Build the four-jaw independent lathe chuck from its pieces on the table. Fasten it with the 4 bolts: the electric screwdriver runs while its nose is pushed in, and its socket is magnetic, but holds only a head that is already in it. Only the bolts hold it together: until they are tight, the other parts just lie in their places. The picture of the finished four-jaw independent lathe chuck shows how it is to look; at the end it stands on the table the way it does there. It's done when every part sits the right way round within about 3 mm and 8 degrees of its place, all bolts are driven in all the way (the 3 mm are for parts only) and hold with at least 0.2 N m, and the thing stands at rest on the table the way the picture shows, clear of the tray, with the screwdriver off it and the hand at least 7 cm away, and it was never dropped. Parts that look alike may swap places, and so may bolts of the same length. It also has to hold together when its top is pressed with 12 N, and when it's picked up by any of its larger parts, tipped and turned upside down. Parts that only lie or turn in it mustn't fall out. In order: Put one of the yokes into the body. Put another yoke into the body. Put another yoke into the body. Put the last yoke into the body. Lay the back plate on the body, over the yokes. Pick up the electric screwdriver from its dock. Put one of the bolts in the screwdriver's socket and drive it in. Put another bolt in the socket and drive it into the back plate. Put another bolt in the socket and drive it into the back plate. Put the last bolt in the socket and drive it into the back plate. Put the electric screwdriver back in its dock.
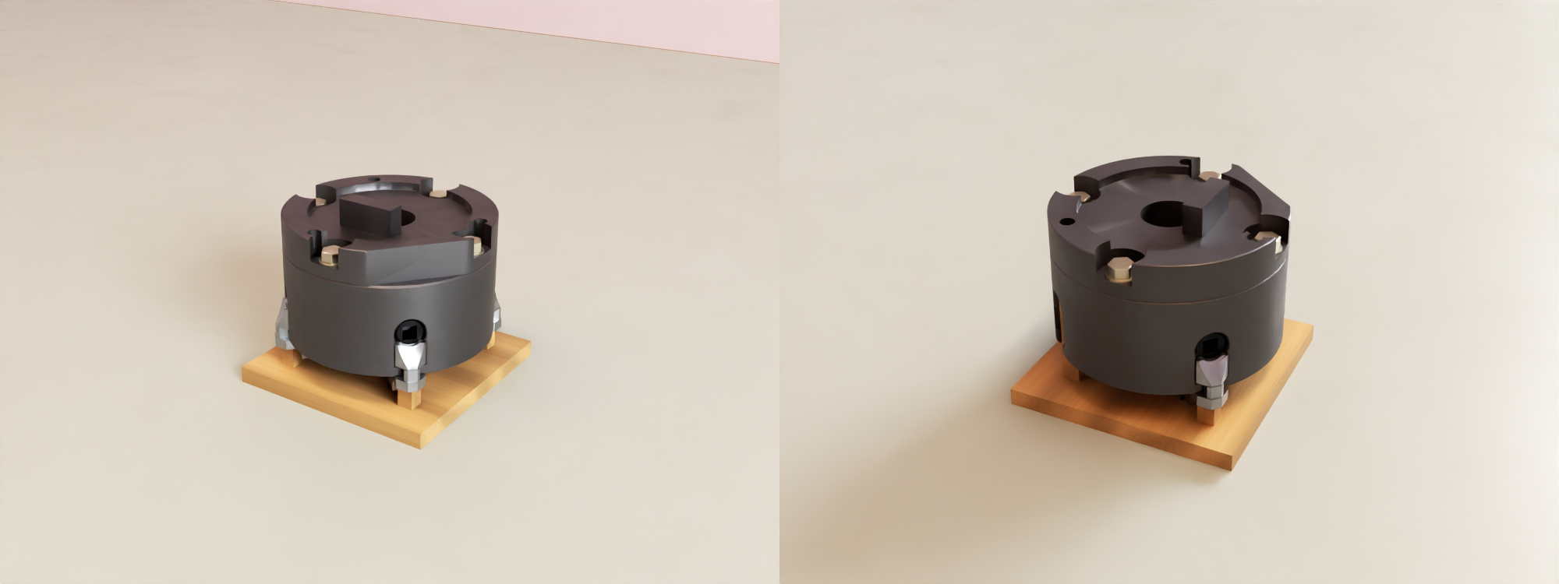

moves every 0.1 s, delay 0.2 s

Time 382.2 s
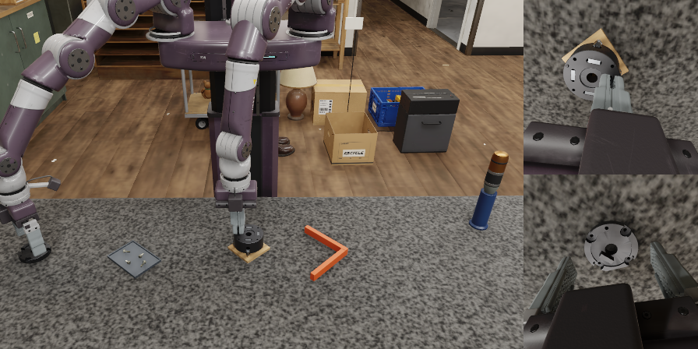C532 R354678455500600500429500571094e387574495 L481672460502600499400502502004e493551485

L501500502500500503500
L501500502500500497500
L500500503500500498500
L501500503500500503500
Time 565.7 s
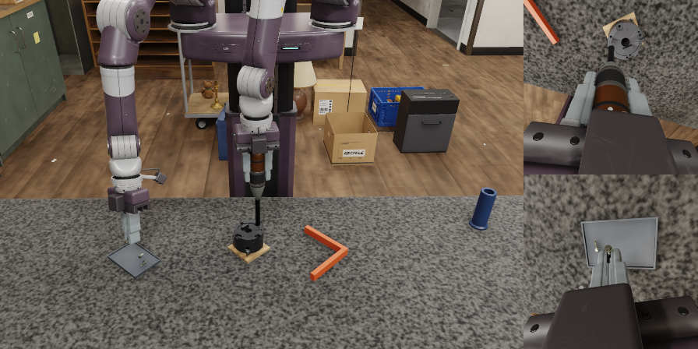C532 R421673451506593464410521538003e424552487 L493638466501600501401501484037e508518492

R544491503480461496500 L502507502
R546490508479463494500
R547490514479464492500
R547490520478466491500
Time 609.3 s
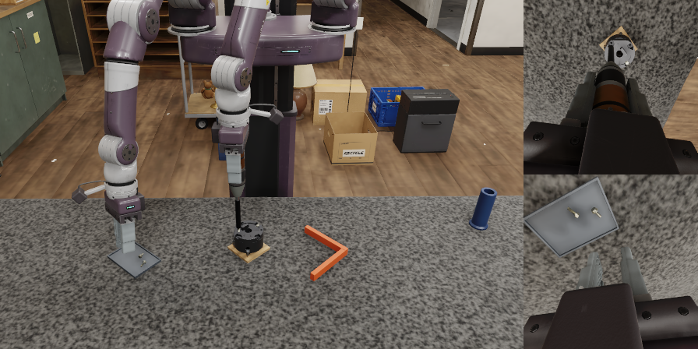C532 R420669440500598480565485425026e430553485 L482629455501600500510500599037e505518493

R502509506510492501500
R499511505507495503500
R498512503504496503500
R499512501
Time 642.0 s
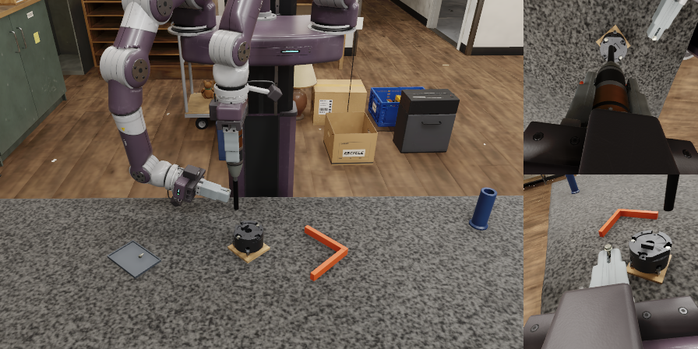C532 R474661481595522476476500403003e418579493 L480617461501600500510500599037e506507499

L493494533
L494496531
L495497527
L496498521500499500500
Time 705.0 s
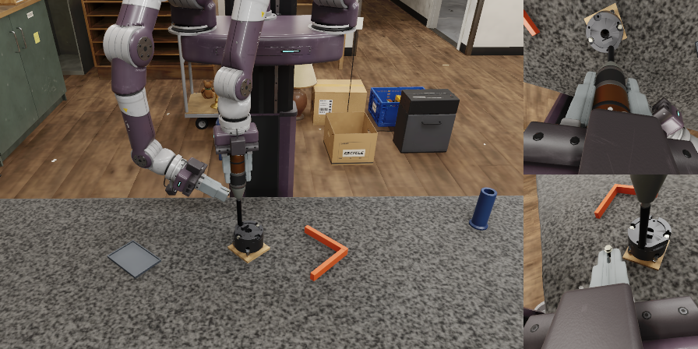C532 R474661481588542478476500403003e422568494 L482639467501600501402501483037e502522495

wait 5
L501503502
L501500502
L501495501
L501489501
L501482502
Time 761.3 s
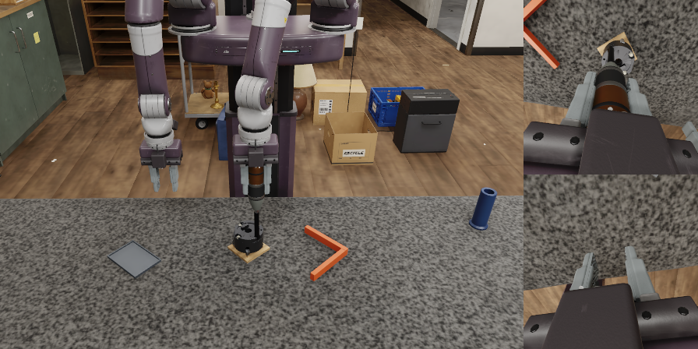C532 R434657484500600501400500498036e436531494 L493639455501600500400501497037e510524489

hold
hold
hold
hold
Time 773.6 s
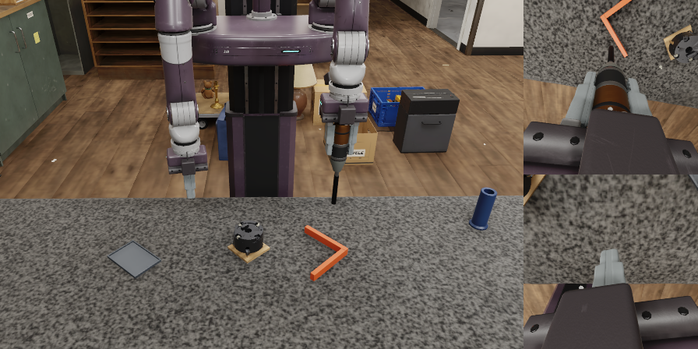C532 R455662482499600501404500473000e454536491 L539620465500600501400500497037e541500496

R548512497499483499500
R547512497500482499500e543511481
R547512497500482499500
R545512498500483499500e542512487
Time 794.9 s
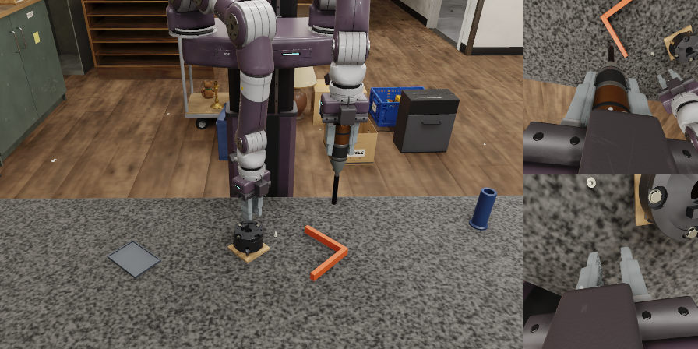C532 R489681486500600500431500428009e490554484 L540620465500600501400500497037e541500495

R512497491
R517497488
R521496484
R524495481
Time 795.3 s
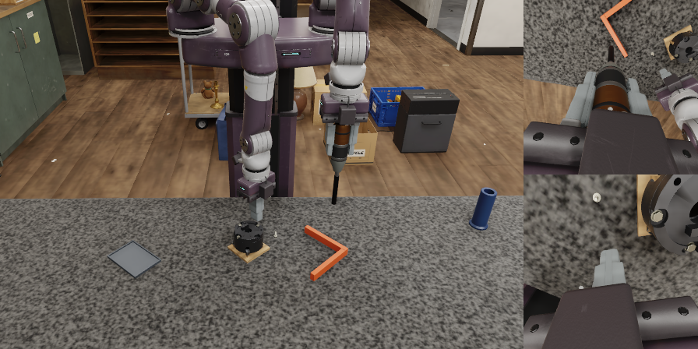C532 R494680482500600500431500428000e492553485 L540620465500600501400500497037e541500495

R524496482
R522498483
R518500486
R513502489
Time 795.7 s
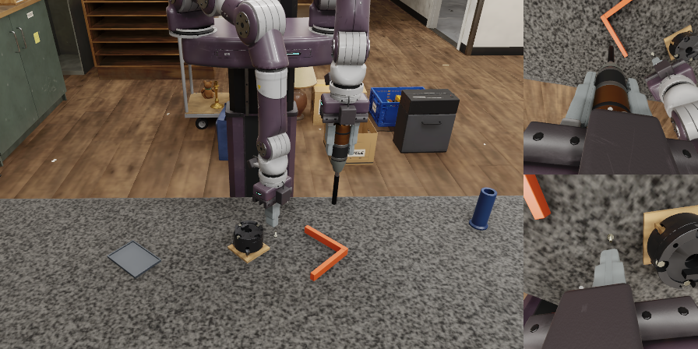C532 R505679474500600501431500428000e495554487 L540620465500600501400500497037e541500495

R508505492
R505507495
R502507498
R500508500
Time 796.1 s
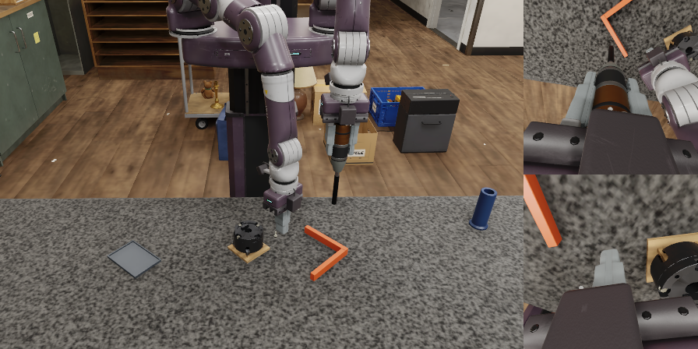C532 R509681470500600501431500428000e496558488 L540620465500600501400500497037e541500495

R499506501
R499504501
R499502501
hold
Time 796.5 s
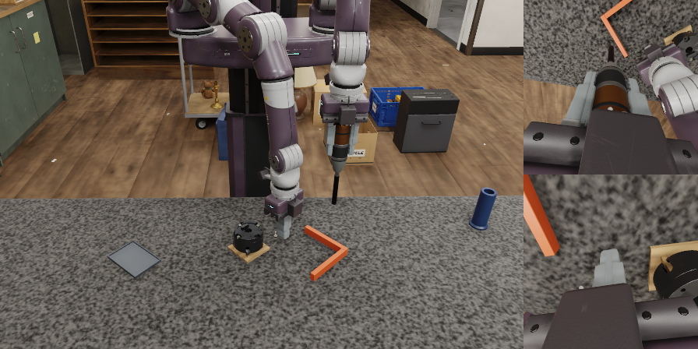C532 R509684469500600501431500428000e496561488 L540620465500600501400500497037e541500495

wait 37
R499499501
R498499502
R497499503
R496499503
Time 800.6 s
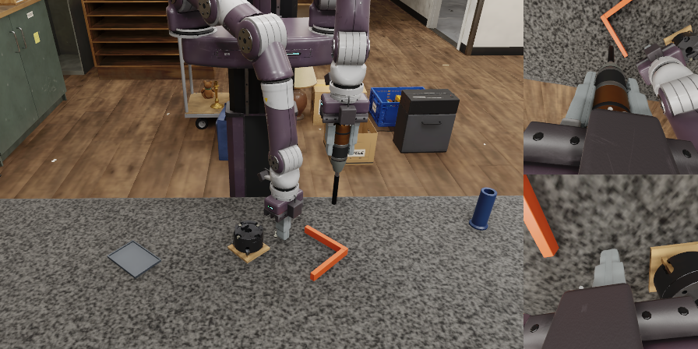C532 R509685470500600500431500428000e495561488 L540620465500600501400500497037e541500495

R496498504
R495498505
R495497505
R495496506
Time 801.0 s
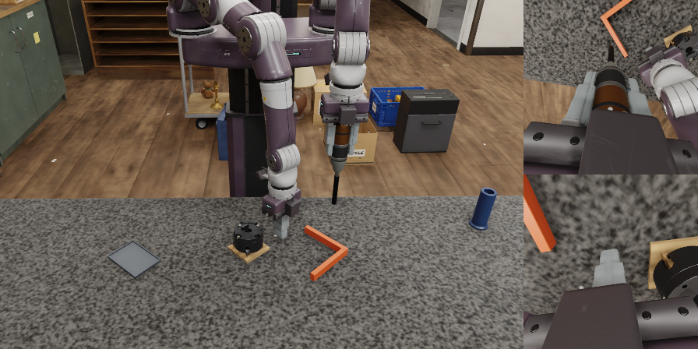C532 R508684471500600500431500428000e495560488 L540620465500600501400500497037e541500495

R495495506
R493494506
R491493507500500500526
R490494508
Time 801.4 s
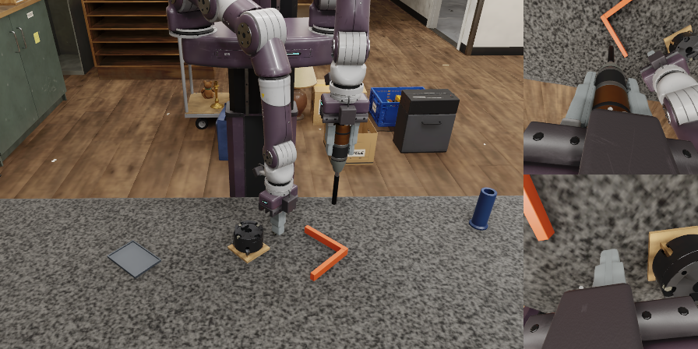C532 R505683473500600500431500428000e495558487 L540620465500600501400500497037e541500495

R489496508
R490497507
R493498505
R496499503
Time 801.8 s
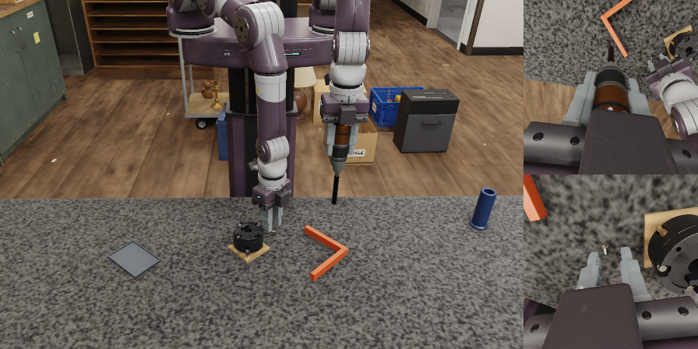C532 R501681476500600500431500428026e494555486 L540620465500600501400500497037e541500495

hold
hold
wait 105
R499499501500500500484
R500500502
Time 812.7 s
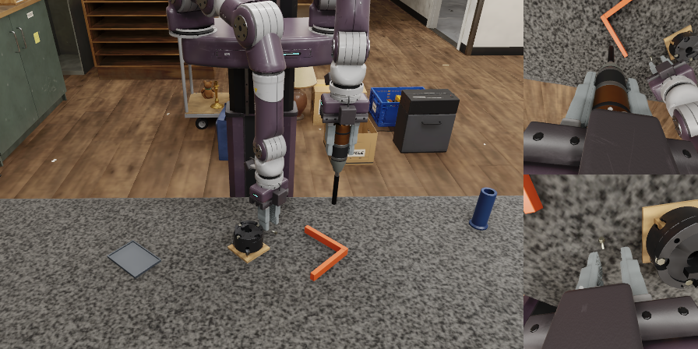C532 R500681477500600500431500428026e494555486 L540620465500600501400500497037e541500495

R501501502500501500500
R501503503500503500500
R502506504499505500500
R502507504499505500500
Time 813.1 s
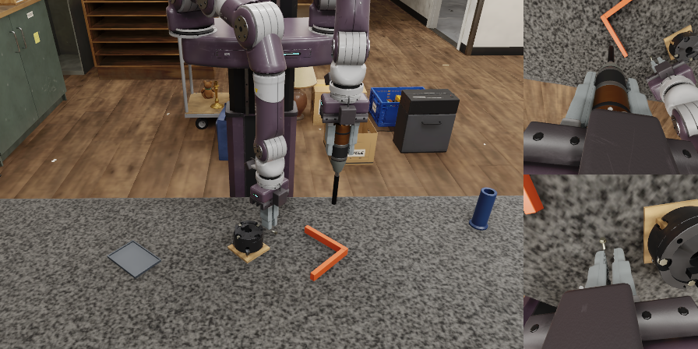C532 R501682477500600501429500430010e494555487 L540620465500600501400500497037e541500495

R503507504500504500500
R502507503500503500500
R500506502
R500504501
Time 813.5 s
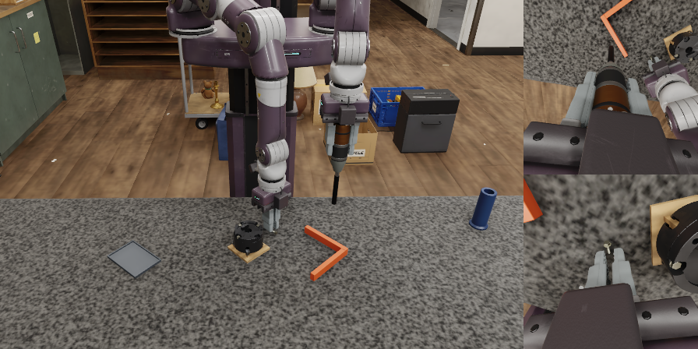C532 R502685478500600500425500434010e495559488 L540620465500600501400500497037e541500495

R500503501
R499502501
hold
hold
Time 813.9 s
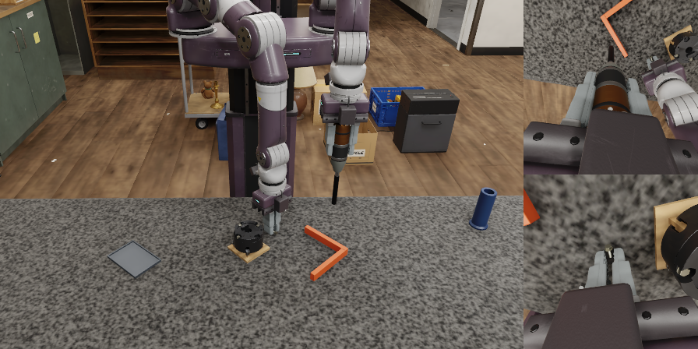C532 R502687478500600500424500434010e495561488 L540620465500600501400500497037e541500495

R499499501500500500490
hold
hold
hold
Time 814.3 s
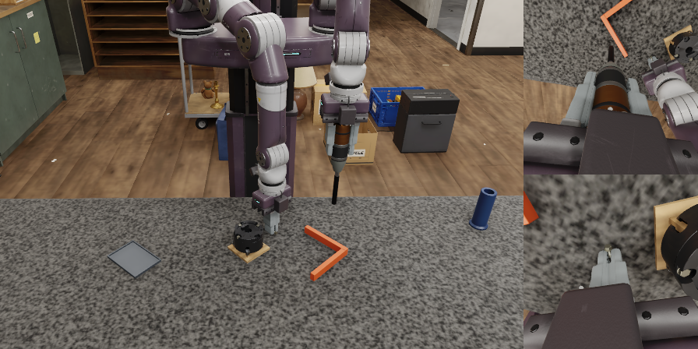C532 R502687479500600500424500434003e495561488 L540620465500600501400500497037e541500495

hold
hold
hold
hold
hold
hold
hold
hold
hold
hold
hold
R500499501
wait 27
R499497501 L496498502
R499495501 L492497503
R497492500 L485496504
R495489500499499501500 L478496506500499500500
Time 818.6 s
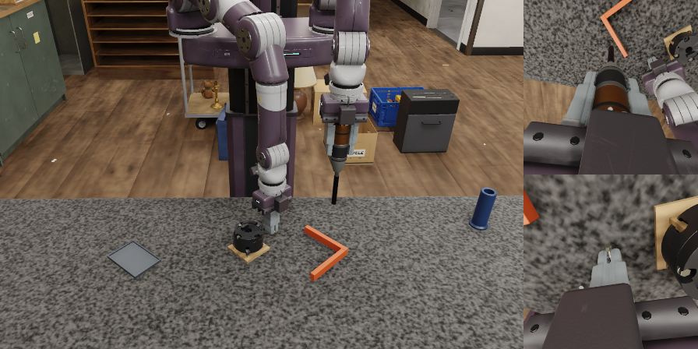C532 R502686479500600500424500434003e495560488 L539620466500600501400500497037e540500496

R490487499498496501500e493488503 L471496508500498500500
R485486500497493500500 L465495510e478497506
R483485503497490496500e479486506 L458494512500498501500
R482485508498487493500e476485501 L454494514500497501500e473500512
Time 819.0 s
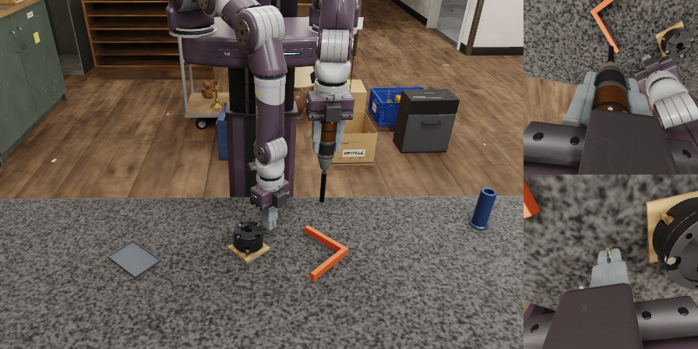C532 R499682478500600499427499431003e491555489 L529619468501600501400501495037e531498497

R483486511498486488500 L452494513500498500500
R482491515498485484500 L453494514500498500500
R485490513497486480500 L452492513500497501500
R490490513497488476500 L452493513
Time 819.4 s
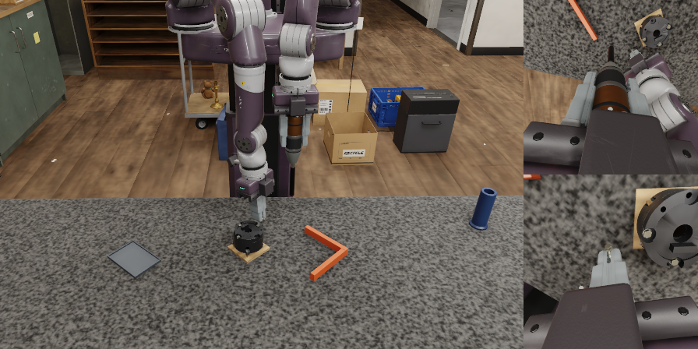C532 R492676481515599496443505418003e478549488 L509617473501600501400501492037e519498502

R495490510496491472500 L454493513500498501500
R497489506494494469500 L457494512500498501500
R495487500490497468500 L463495511500498501500
R491486495487499467500 L469496509
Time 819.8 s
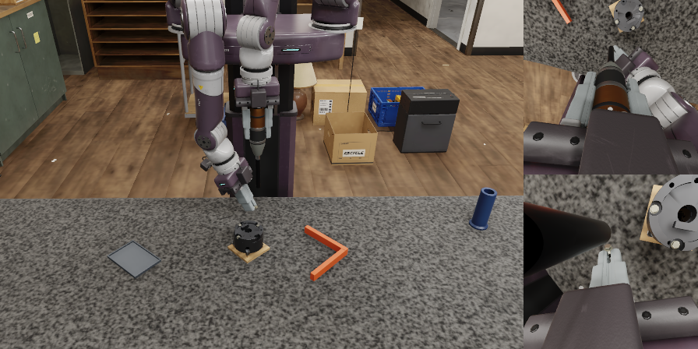C532 R488672484551586495462518409003e456554483 L489615478501600500401501488037e508498508

R486486493485500469500 L477497507500499501500
R482486492483501472500 L485496505
R481487495483500476500e455537518 L492497503
R481490499485499482500 L498498502e498502500
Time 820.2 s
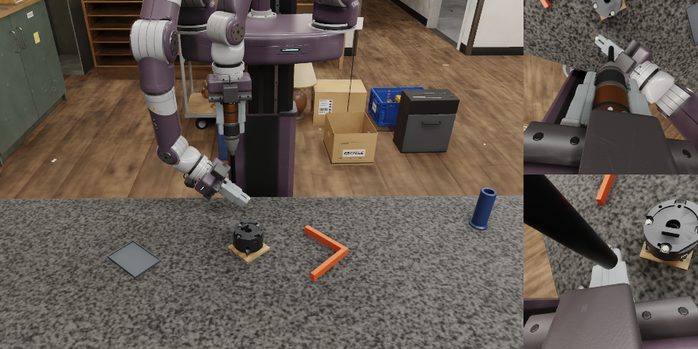C532 R483666482584552483472515405003e430569488 L476614481500600500401500486037e502499510

R485492501488499487500
R489495501491499491500 L501497501500499500500
R494499502495500495500
R498499501 L501498501500500500500
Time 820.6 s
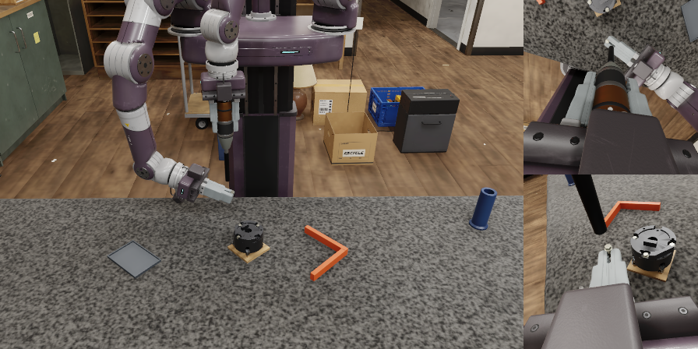C532 R475661481594525477476502403003e419579494 L474614481500600501401500486037e502500510

R500499500
hold
hold
hold
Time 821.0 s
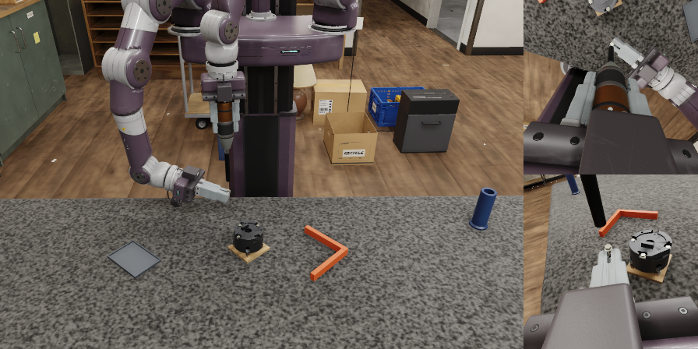C532 R474661481595521476476500403003e419580495 L475614481500600501401500485037e502500510

hold
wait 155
L500502500
L499509500
L499511500
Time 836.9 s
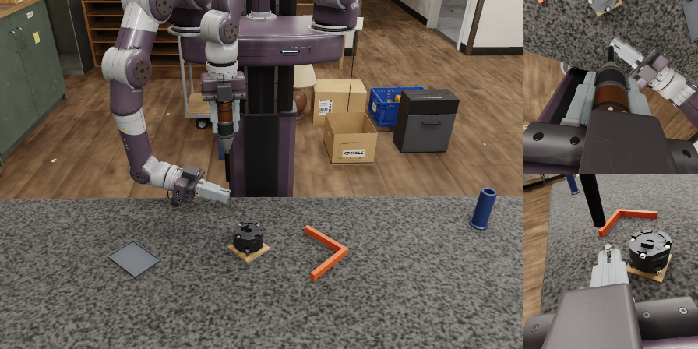C532 R474661481595521476476500403003e419580495 L474615481500600501401500485037e502500510

L500509501
L501506501
L502505502
L501503501
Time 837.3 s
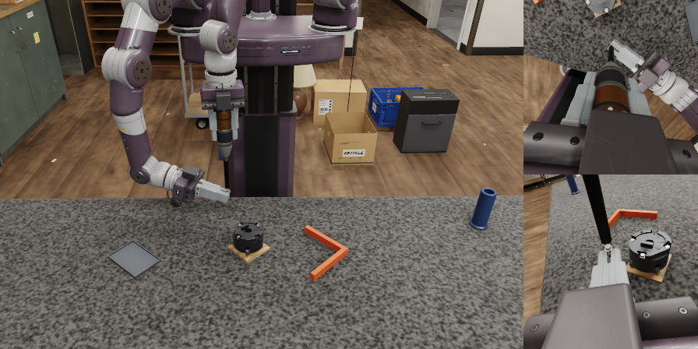C532 R474661481595521476476500403003e419580495 L474620481500600501401501485037e500504508

L501501500
R501498501 L501500501499511500500
L502500502499525500500
L502500503500532500500
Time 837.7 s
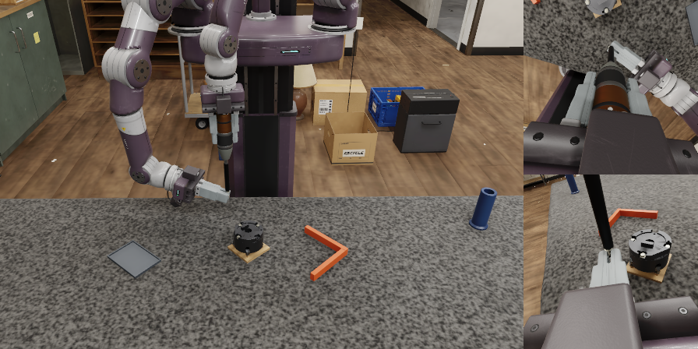C532 R474661481595522476475500403003e419580495 L474621481500600500400500492037e500505508

L502500502500534500500
L501501501500534500500
L500501501500534500500
L501501500500534500500
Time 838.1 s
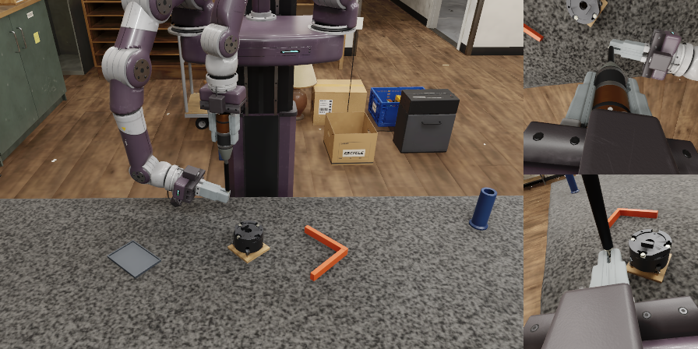C532 R474661481595522476475500403003e419580495 L474621481500600500409500541037e500505508

L502501500500534500500
L502501501500534500500
L501501502499534500500
L501501502499534500500
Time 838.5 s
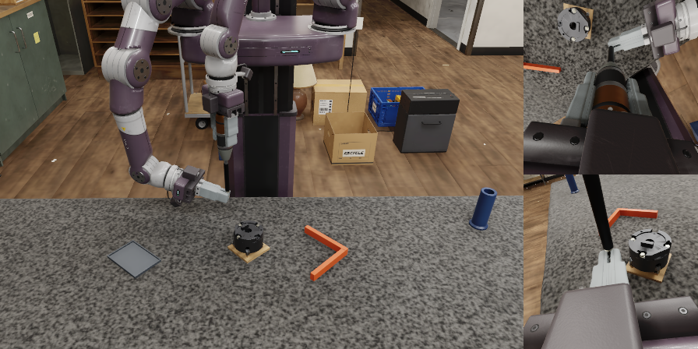C532 R474661481595522476475500403002e419580495 L474621481500600501442499581037e500505508

L501500501500534500500
L501500501500534500500
L501501501499533500500
L501501501499523500500
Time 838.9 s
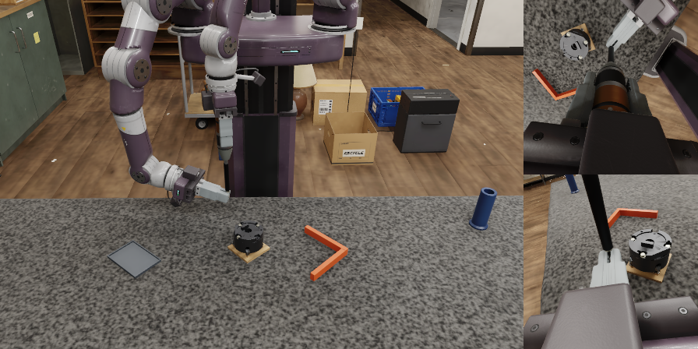C532 R474661481595522476475500403002e419580495 L474621481501600501490499600037e500505508

L502500501500510500500
hold
L501501501
L501501501
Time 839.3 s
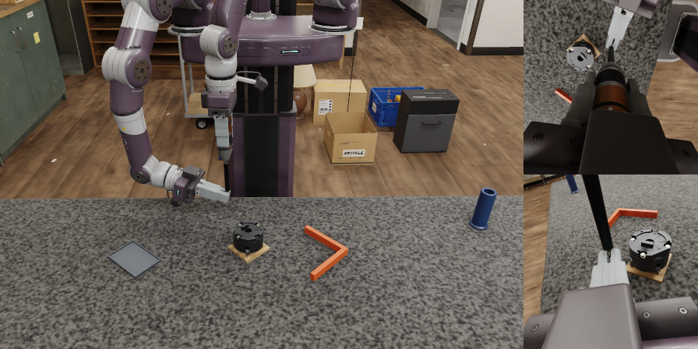C532 R474661481595522476475500403003e419580495 L474621481500600501512499599037e500505508

hold
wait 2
L502499501
L502496502
L501496502
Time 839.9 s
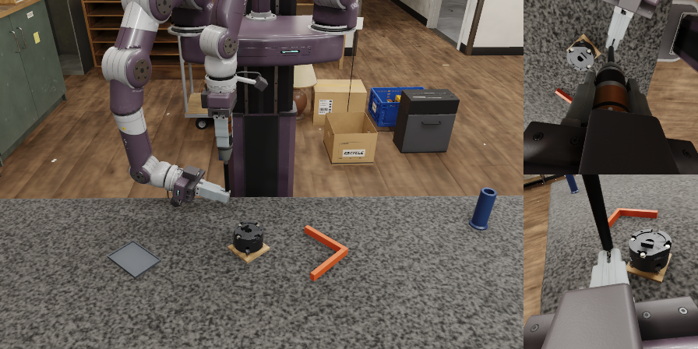C532 R474661481595522476476500403003e419580495 L474621481501600501512499599037e500505508

hold
hold
hold
hold
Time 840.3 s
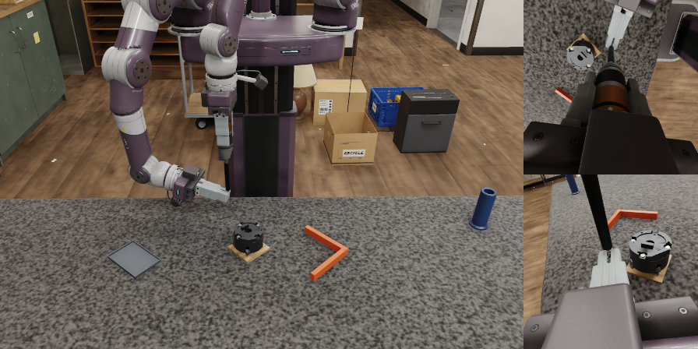C532 R474661481595521476476500403003e419580495 L474621481501600500512499599037e500505508

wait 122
L502497501
hold
L502498501
hold
L501499500
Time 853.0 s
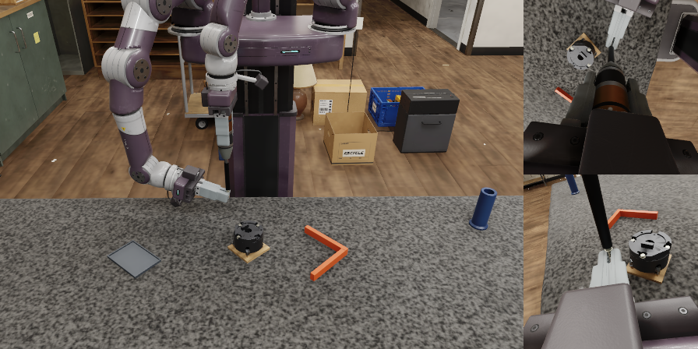C532 R474661481595521476476500403003e419580495 L474620481501600500511499599037e500504508

L501499500500497500500
L501499501500484500500
L502499502499472500500
L502498502499467500500
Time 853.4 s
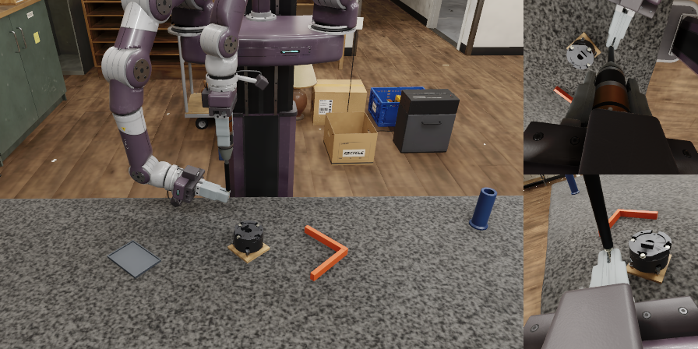C532 R474661481595521476476500403003e419580495 L474621480501600501501499600037e500505508

L501498502500466500500
L500499501500466500500
L500499501500466500500
L501499500500466500500
